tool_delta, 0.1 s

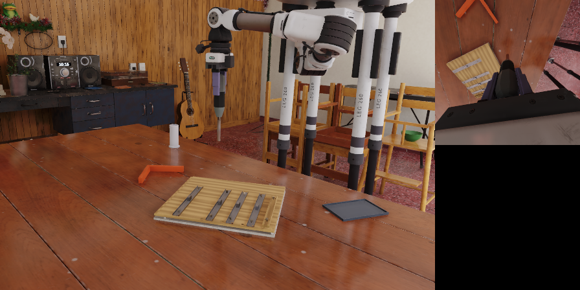R 8 143 1180, 0 100 0, 44 0 90, 34. Base. Camera 439, 0 27 96, 100 -2 0

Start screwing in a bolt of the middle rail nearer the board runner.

R457470504500500495466
